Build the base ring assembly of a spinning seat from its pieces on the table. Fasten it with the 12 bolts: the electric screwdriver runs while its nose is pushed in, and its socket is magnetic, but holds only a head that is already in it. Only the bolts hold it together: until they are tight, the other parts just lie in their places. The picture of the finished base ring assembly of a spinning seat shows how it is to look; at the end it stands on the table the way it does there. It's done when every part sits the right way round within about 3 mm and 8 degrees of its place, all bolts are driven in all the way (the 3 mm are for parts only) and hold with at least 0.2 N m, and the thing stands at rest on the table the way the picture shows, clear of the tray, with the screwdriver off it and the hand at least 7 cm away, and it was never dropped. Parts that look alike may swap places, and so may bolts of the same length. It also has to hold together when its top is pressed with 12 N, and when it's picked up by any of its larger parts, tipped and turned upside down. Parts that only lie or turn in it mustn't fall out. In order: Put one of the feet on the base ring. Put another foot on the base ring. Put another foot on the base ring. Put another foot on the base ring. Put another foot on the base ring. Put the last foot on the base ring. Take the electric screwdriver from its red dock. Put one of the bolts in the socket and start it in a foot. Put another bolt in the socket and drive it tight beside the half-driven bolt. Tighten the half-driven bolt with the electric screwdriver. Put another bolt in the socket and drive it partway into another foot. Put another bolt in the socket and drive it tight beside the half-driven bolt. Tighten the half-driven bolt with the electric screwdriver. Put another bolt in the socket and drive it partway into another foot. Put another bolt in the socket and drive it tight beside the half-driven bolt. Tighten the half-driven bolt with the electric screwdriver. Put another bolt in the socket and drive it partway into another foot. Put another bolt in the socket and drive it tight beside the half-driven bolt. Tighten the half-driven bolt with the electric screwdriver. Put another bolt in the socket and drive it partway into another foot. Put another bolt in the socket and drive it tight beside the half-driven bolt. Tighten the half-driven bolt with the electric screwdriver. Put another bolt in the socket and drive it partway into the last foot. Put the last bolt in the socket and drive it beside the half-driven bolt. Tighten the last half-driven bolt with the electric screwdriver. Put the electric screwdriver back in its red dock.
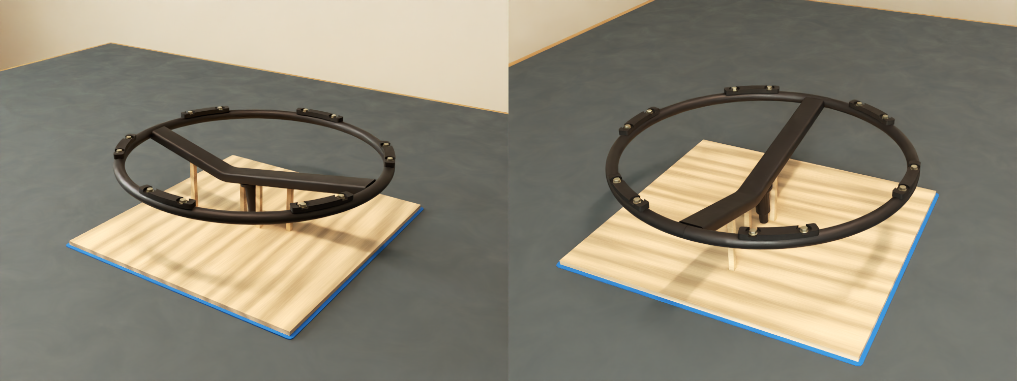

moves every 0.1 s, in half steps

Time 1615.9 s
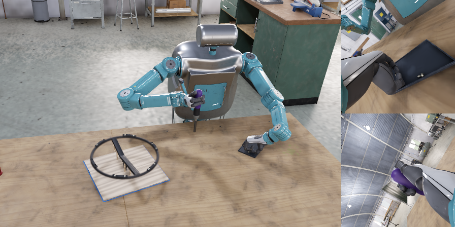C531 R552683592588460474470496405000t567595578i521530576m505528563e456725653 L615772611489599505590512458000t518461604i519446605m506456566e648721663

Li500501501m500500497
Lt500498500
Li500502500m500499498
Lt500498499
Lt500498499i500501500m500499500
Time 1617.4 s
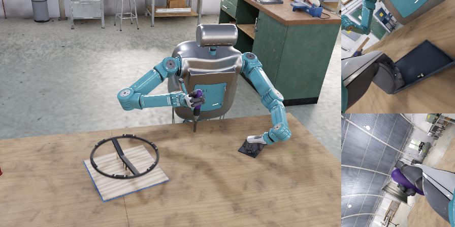C531 R552683592588460474470496405000t567595578i521530576m505528563e456725653 L615772611489599505590512458000t518460606i519447606m506455563e648721663

L500504500
hold
hold
hold
L500506500
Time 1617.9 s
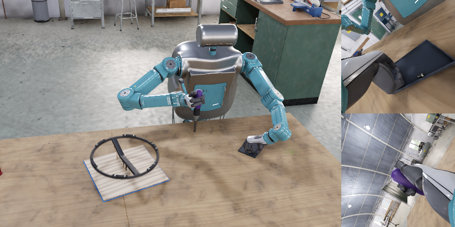C531 R552683592588460474470496405000t567595578i521530576m505528563e456725653 L615772610489599505590512458000t518460606i519447606m506455563e648721663

hold
hold
hold
hold
Le480528503
hold
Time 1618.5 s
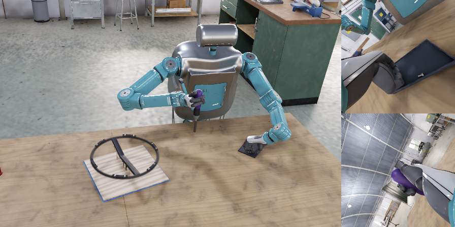C531 R552683592588460474470496405000t567595578i521530576m505528563e456725653 L615772610489599505590512458000t518460606i519446606m506455563e646723663

R502498501 L501502503
R506492506498496499500 L502490501
R509486512496492495500 L502478501
R516478520489488492500 L500468500498500499500i500503499e518488501
R528470529486482488500 L498466499495498497500
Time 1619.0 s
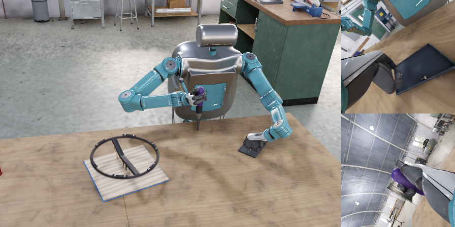C531 R555679595587454483477492403000t567595578i521530576m505528563e457727653 L616767610490599504590510458000t518459605i519446607m506455563e647723664

R536466535483474486500 L494468499488494496500e538496514
R541464542480470487500 L486470501484490496500
R544470549481468490500 L481476501478486495500
R552476551482468490500 L478482499472484494500
R558484552482466495500 L476482498467482494500
